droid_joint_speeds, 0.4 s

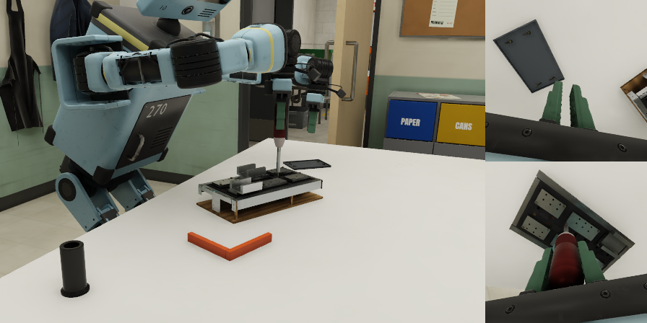R joints 125 18 -83 95 -84 98 58, 487 -32 219, 0 0 -100, 33 -94 0, 33. L joints 103 63 -68 105 -87 94 48, 486 328 143, -3 -15 -99, 11 -98 15, 12. Torso joints 375. Base. Camera 851 -1163 422, -37 89 -25, 92 39 2

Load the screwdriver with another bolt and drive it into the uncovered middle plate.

[0.00, 0.00, 0.00, 0.00, 0.00, 0.00, 0.00, 1.00, -0.09, 0.13, -0.07, 0.38, -0.34, -0.08, -0.42, 0.89, 0.000, 0.000, 0.000, 0.000]
